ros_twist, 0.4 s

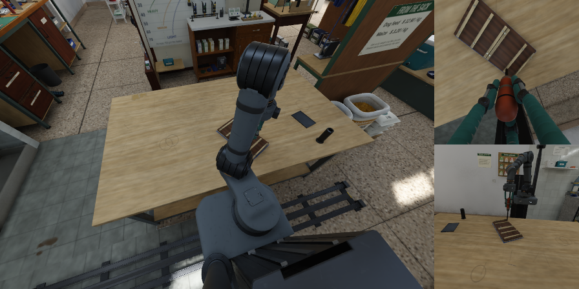R 403 -171 197, 0 -1 -100, 31 -95 1, 33. Base. Camera 8 148 782, 54 -16 -83, -29 -96 0

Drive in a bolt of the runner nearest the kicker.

twist: {linear: {x: -0.003, y: 0.012, z: 0.011}, angular: {x: 0.01, y: 0.00, z: -0.34}}
gripper: {position: 0.000}
cmd_vel: {linear: {x: 0.000, y: 0.000}, angular: {z: 0.000}}
